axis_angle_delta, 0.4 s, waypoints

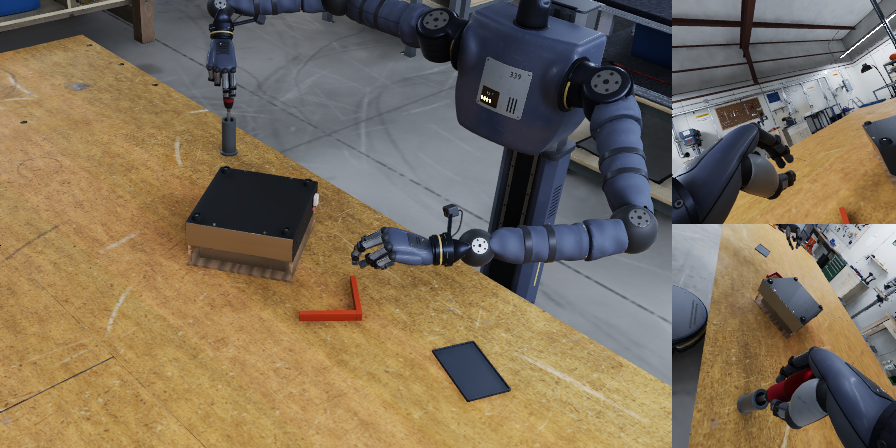R 351 -681 184, -5 -3 -100, 64 76 -6, 22, tips 15 28 124, 23 64 125, 6 65 125, -10 43 56, -22 41 51. L 666 67 188, 44 -62 -65, -62 32 -72, 9, tips 15 -35 124, 23 -59 125, 6 -59 125, -10 -40 66, -21 -39 59. Base. Camera 1729 898 1152, -64 -54 -55, -68 73 6

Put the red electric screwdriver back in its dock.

right position: 0.0 0.0 -2.6; rotation: -0.39 -0.41 -0.82 0.3; gripper: 0.6; thumb: 0.2 2.3 -0.7; index: -0.2 -1.0 -0.3; middle: 0.0 -1.0 -0.4; ring: 0.0 0.1 0.0; little: 0.0 0.0 0.0
left position: 0.0 0.0 0.0; gripper: 1.0; thumb: 0.0 0.0 0.0; index: 0.0 0.0 0.0; middle: 0.0 0.0 0.0; ring: 0.0 -0.1 -0.1; little: 0.0 0.0 0.0
base: 0.0 0.0 0.0
